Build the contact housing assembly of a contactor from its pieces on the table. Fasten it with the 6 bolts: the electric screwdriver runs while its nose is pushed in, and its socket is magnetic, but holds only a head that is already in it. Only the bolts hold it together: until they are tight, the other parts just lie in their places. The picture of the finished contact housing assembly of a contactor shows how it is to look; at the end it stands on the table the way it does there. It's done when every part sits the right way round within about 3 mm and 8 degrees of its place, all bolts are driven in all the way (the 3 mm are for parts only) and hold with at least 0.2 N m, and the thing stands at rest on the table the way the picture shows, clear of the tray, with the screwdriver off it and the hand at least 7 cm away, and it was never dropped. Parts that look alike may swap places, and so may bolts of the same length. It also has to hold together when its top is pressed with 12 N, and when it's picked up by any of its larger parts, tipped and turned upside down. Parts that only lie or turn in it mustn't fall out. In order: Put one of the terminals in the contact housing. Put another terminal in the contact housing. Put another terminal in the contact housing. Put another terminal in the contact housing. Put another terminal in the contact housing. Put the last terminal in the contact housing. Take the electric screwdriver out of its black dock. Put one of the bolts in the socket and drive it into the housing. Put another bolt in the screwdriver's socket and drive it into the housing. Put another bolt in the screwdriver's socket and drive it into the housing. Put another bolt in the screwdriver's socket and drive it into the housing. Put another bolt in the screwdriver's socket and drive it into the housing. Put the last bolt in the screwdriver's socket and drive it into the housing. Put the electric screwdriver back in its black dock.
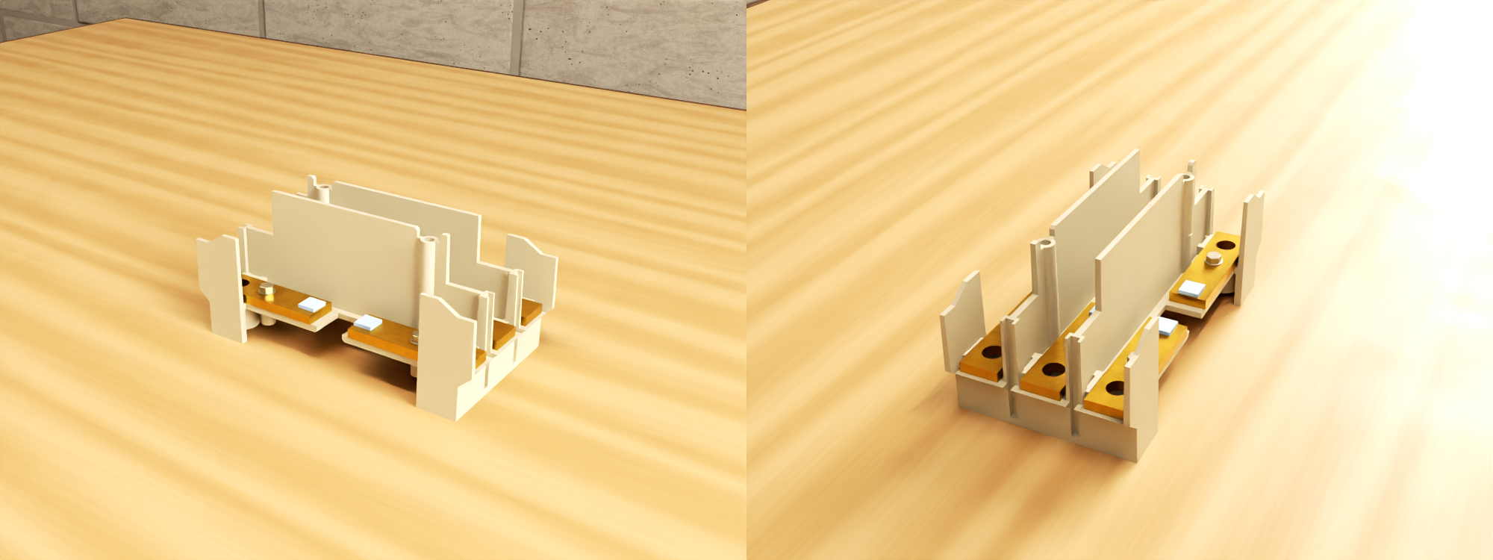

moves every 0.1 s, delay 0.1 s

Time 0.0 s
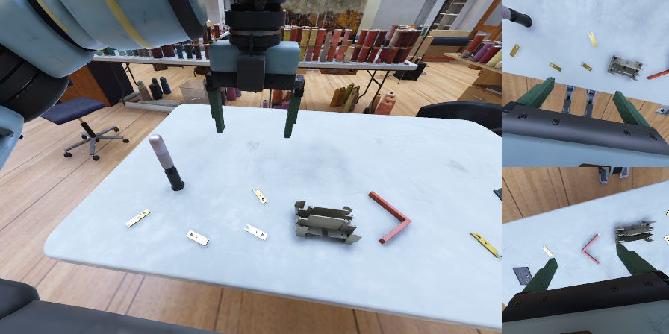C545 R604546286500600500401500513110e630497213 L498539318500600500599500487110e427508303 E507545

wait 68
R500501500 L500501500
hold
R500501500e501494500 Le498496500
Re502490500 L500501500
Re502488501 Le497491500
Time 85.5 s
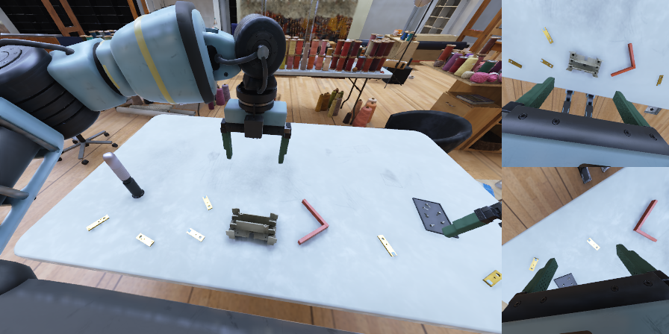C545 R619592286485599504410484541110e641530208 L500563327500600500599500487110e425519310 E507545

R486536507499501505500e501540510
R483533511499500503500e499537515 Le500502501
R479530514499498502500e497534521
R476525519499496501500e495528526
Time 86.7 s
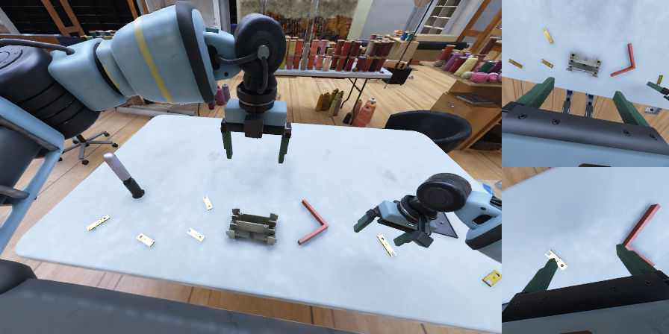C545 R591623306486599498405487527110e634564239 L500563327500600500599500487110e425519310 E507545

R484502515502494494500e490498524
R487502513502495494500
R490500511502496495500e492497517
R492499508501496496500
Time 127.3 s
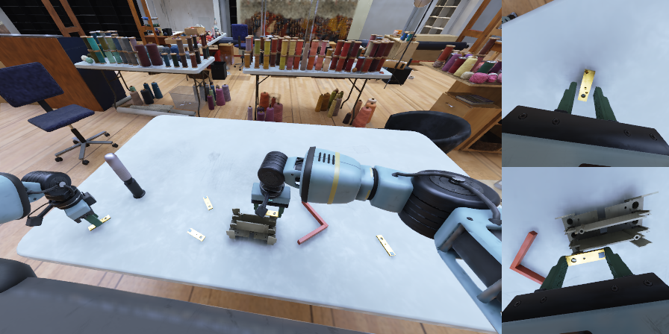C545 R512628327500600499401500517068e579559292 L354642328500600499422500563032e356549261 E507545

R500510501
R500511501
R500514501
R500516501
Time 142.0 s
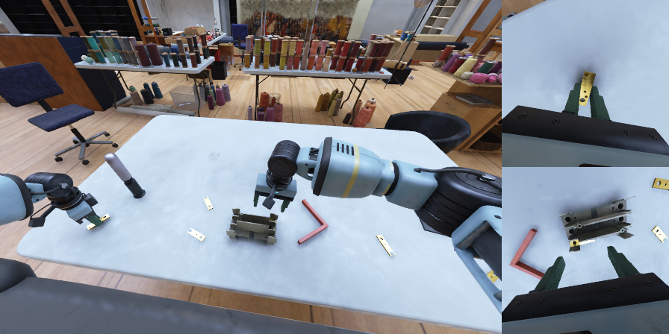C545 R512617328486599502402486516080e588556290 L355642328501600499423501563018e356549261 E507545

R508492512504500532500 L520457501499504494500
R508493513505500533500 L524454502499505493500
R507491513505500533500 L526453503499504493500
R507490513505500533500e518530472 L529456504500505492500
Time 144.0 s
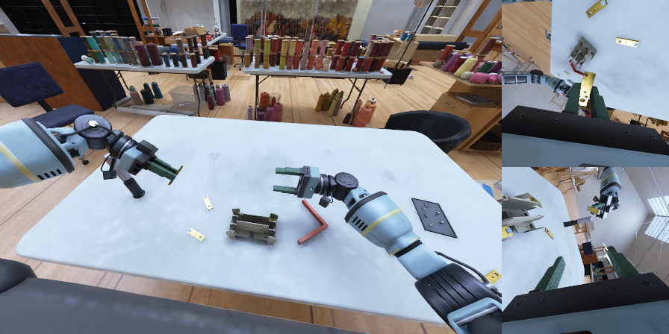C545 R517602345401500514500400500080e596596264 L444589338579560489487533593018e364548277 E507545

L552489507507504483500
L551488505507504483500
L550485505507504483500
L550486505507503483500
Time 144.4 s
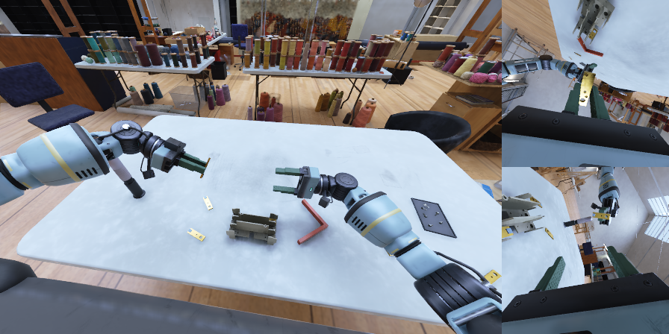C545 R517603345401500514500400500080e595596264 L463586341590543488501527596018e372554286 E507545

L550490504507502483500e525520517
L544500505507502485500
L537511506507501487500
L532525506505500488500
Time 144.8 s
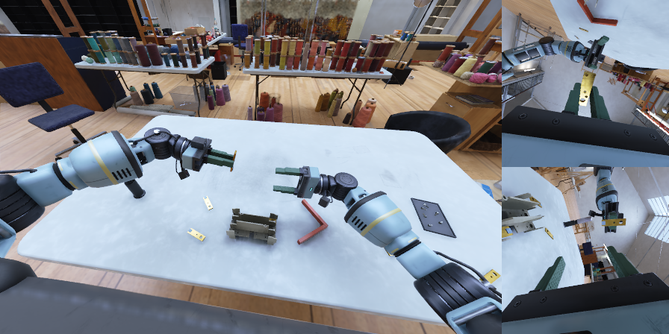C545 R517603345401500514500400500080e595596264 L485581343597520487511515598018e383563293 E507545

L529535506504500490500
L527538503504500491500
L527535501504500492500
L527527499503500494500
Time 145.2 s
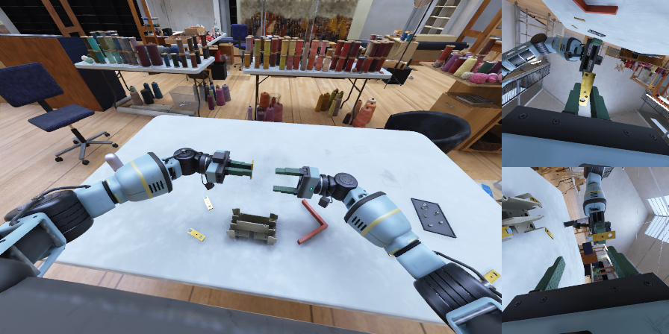C545 R517603345401500514500400500080e595596264 L499592346599505486513505599018e397579295 E507545

L527518498502500496500
L521509498
L514503499
L507500499
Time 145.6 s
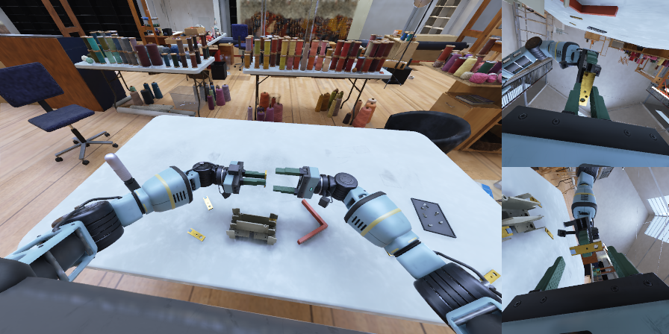C545 R517603345401500514500400500080e595596264 L511603345599497486514500599018e408587296 E507545

hold
L500500500
hold
hold
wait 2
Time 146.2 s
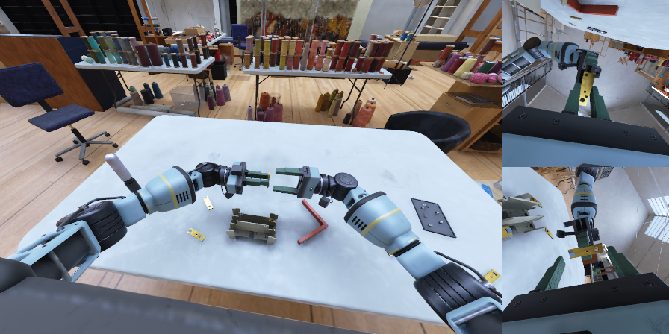C545 R517603345401500514500400500080e595596264 L513603345599497486514500599018e409587296 E507545

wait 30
R498499500
R494499499500499500500
R490499499
R488499501
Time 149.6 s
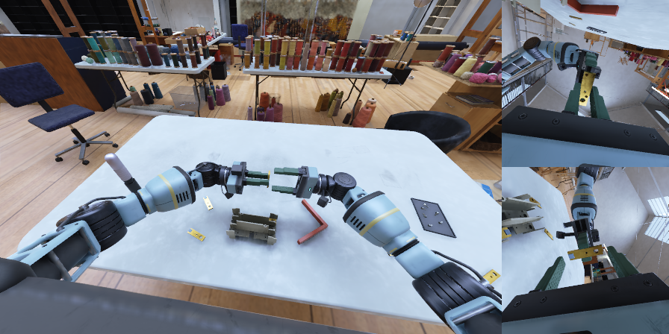C545 R516603345401500513500400500080e595596265 L513603345599497486514500599018e409587296 E507545

R490499501e497499505
R493500501
R497500500
hold
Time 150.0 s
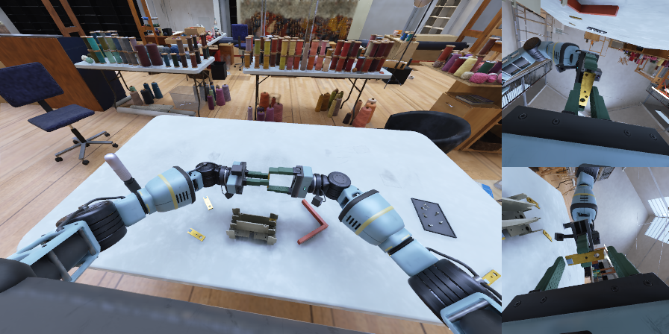C545 R511602345401500513500400500080e593596266 L513603345599497486514500599018e409587296 E507545

R500500500
R500500500500500500478
hold
hold
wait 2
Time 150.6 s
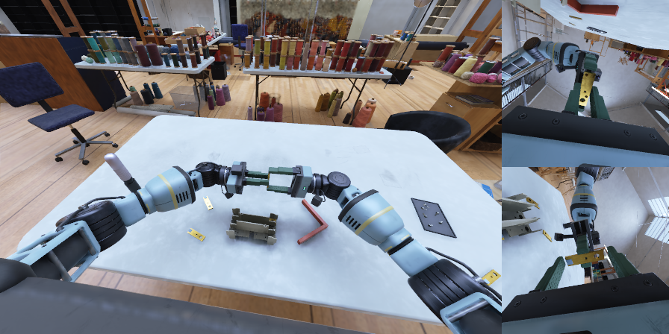C545 R511602345401500513500400500073e593596266 L513603345599497486514500599018e409587296 E507545

hold
L500501500
hold
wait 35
L500501500500500500516
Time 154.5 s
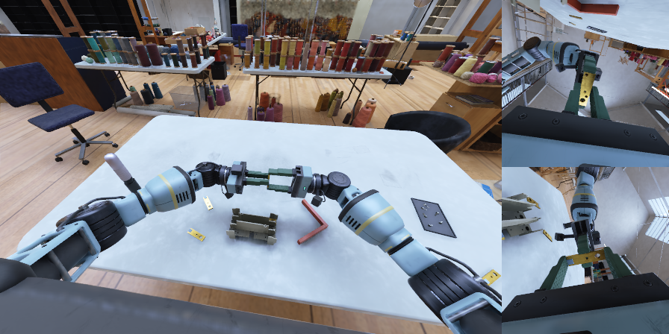C545 R511602345401501513499400500067e593596266 L513603345599497486514500599018e409587296 E507545

hold
hold
hold
hold
hold
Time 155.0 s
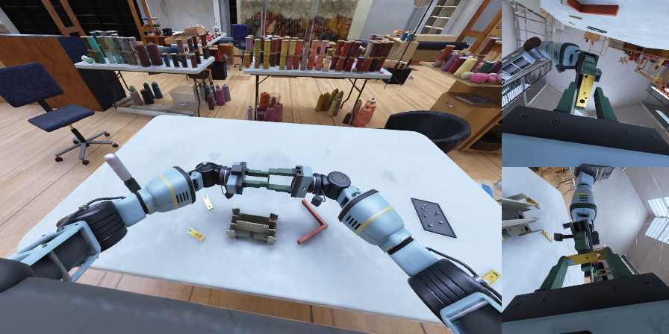C545 R511602345401500513500400500067e593596266 L513603345599497486514500599034e409587296 E507545

R501501500 L497500500
R503501500500500499500 L492499500
R504503498499500495500 L483500501500500501507e486494499
R501506495498500488500 L473502502499500503500
R494510493497500479500 L467505499496499508527
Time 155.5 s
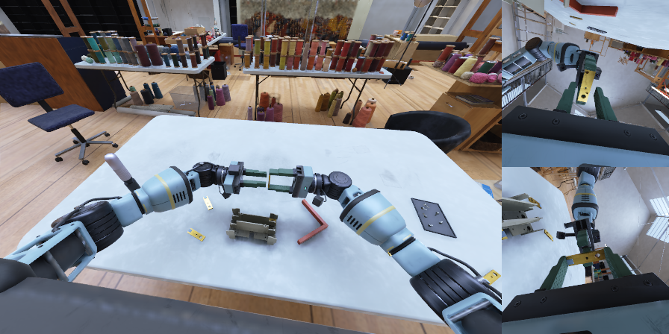C545 R512603345401503513497400501067e595595266 L509603345599498486514500599040e406586295 E507545

R486513493496500472500 L466509493491499514500
R482515492495500468500 L467512489488498520524
R482516491495500466500e502453531 L469515486486497526500
R483516491495500466500 L469516483484495528500
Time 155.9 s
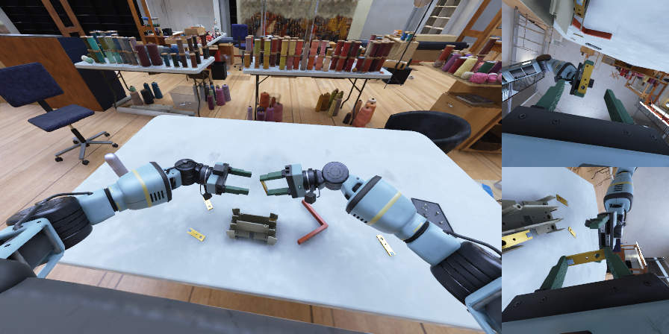C545 R507608341409541511460409506067e601583272 L495606343598516488510514598080e392578293 E507545

R484515490495501466500 L469516481484493529500
R485515489495501466500 L469516481485491529500
R486514490495501466500e457463531 L469514483487489529500e487452502
R486513490495501466500 L469515483488487529500
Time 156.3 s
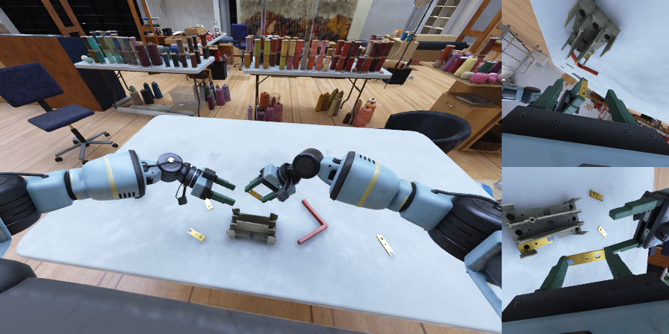C545 R500614337436576508424436511067e593564286 L483612336587548489493535594079e381559293 E507545

R486511490496501466500 L469515482488486528500
R486511490497501471500 L469517481489485528500
R485509491497501477500 L469518483491483529500
R488507493498501485500 L471521485493482528500e509482507
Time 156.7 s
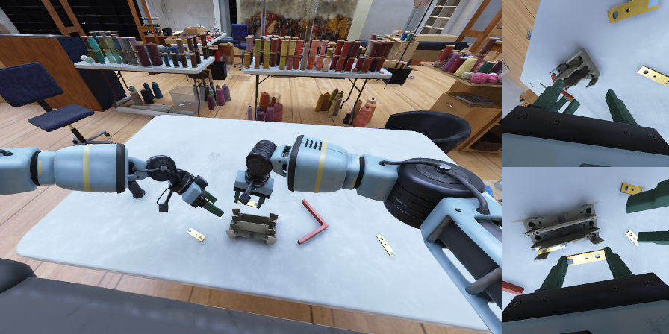C545 R493621332485599502402485516067e569554296 L468620327557582493454539580079e379540294 E507545

R491506495 L473524487495481528500e509501507
R495504497500500498500 L475528488497481527500e511513509
L478527490499482525500e514516511
L480528489500486520500
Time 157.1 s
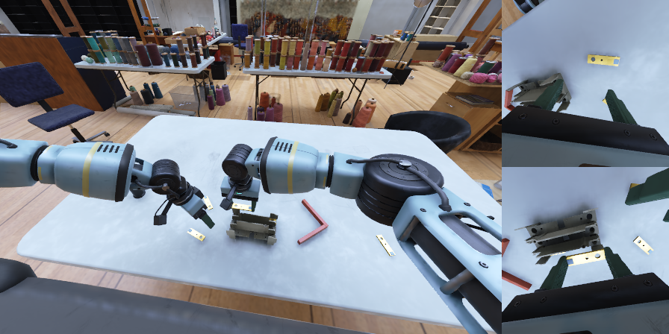C545 R490623330499600500401499517067e557553296 L457629322526596497425522563079e383538297 E507545

L485525490501490513500
L489521491501494507500e503516501
L492514494500498503500
L495507497e496510496
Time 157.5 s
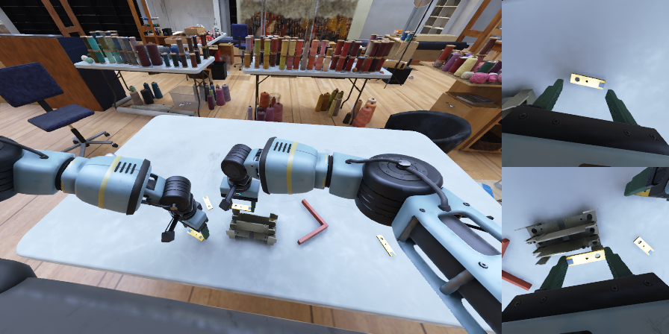C545 R489623330500600500401500517067e557553296 L449641317501600500412501547079e386544299 E507545

hold
hold
hold
hold
hold
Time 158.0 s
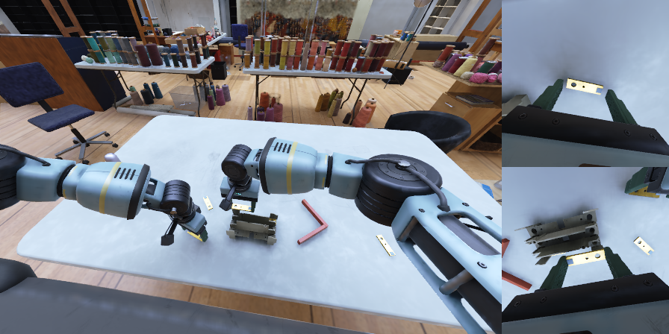C545 R489624330500600500401500517067e557553296 L448643317500600500412500547079e385547298 E507545

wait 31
R500501500
R499504501
R499508502500499500500
R500510501
R500510500
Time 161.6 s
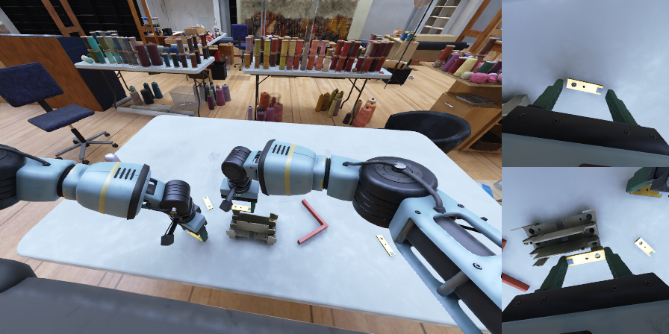C545 R489626331500600500401500516067e556554296 L448643317500600500412500547079e385547298 E507545

R500510499
R500511498
R500511499e497502499
R500511500
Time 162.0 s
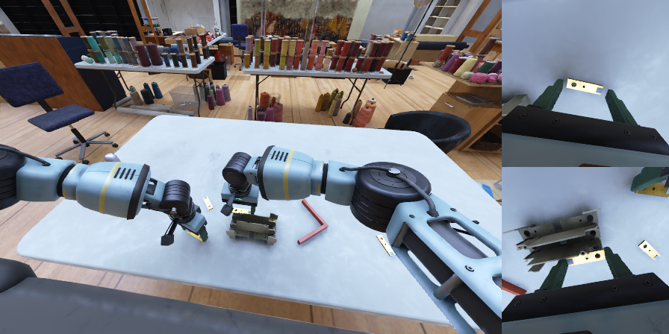C545 R489631330500600500401500516067e556557296 L448643317500600500412500547079e385547298 E507545

R500513500
R501517500
R501514501
R501511501
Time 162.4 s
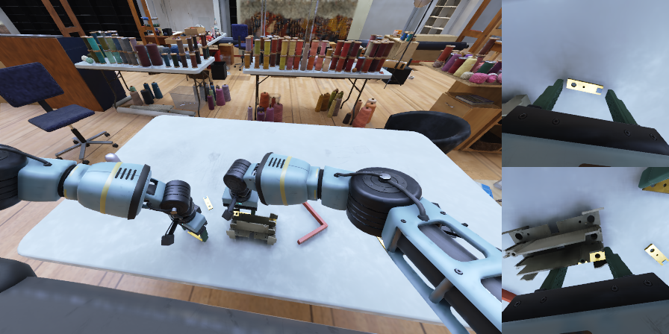C545 R489637330500600500401500516067e554560295 L448643317500600500412500547079e385547299 E507545

R500508500
R499505499
R499502500
R499501501
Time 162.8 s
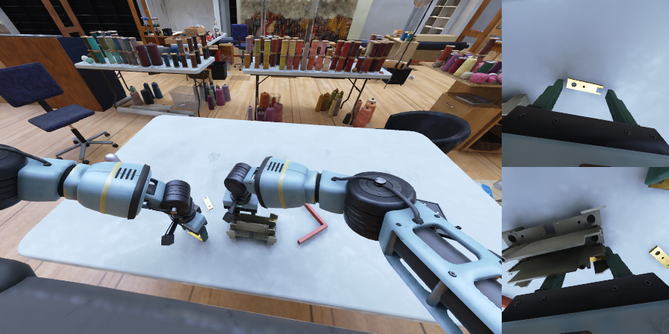C545 R489640331500600500401500516067e554562294 L448643317500600500412500547079e385547299 E507545

hold
R499500499
R500499499
hold
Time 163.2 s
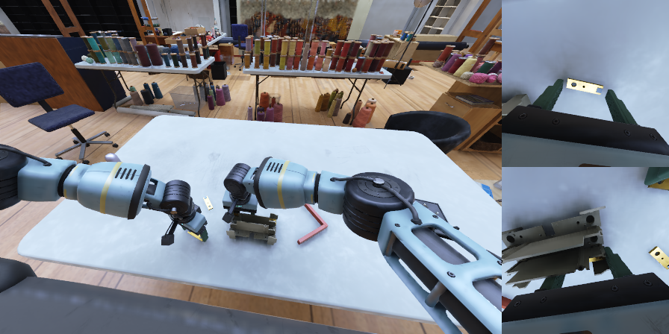C545 R489640331500600500401500516067e553562294 L448643317500600500412500547079e385547299 E507545

R500500501
R500500501
hold
hold
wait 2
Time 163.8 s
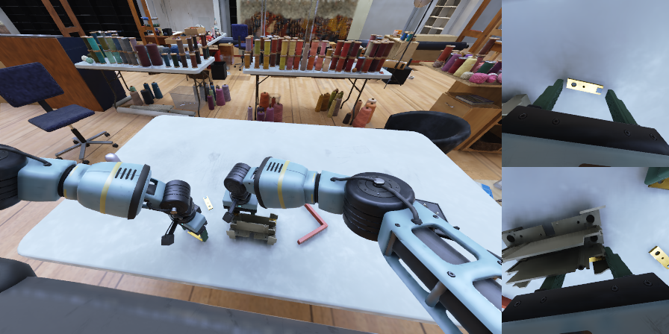C545 R489640331500600500401500516067e553562294 L448643317500600500412500547079e385547299 E507545

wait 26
R500501499
R500502499
R500503500
hold
hold
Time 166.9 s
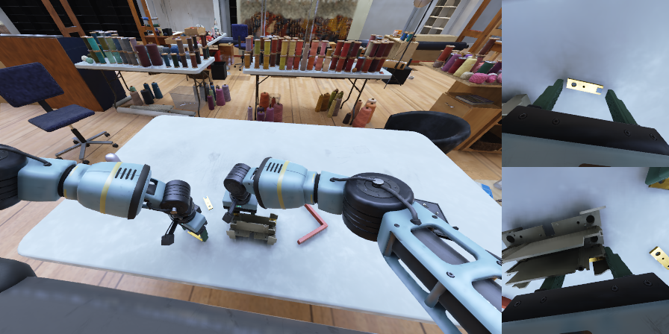C545 R489641331500600500401500516067e553563294 L448643317500600500412500547079e385547299 E507545

R500502500500500500500
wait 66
R501502500500500500514 L500501501
R500502500500500500509 L500505501
L501508501
R500502500 L501508500
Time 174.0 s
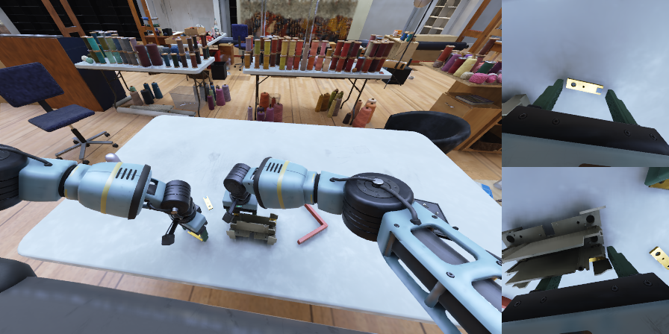C545 R489641331500600500401500516079e553563294 L448644317500600500412500547079e385548299 E507545

R499500500 L500507500500501500477
R499496500
R500489500 L500502500
R501479500
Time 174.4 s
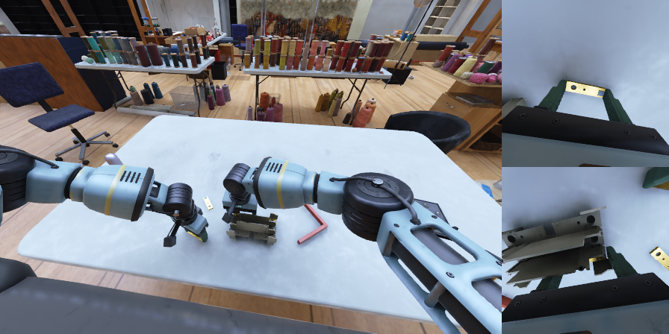C545 R489640331500600500401500516076e553562294 L448646317500600500412500548067e386549299 E507545

R500472501e506482505
R500467501
R502467500500499500504 L500501500
R509472498500496500500 L500496500
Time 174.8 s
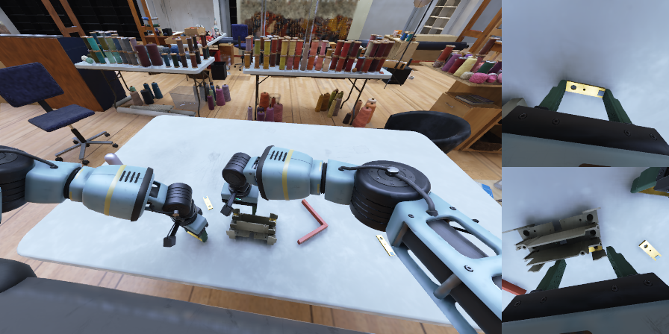C545 R489630331500600500401500516076e556555296 L448646317500600500412500548067e386549299 E507545

R519480496499492500503 L502489500500499500500
R532490495499486500500 L508479500500498500500
R541499493500481500500e541493497 L514470500500497500500
R547503491500479500500 L521464500500495500500
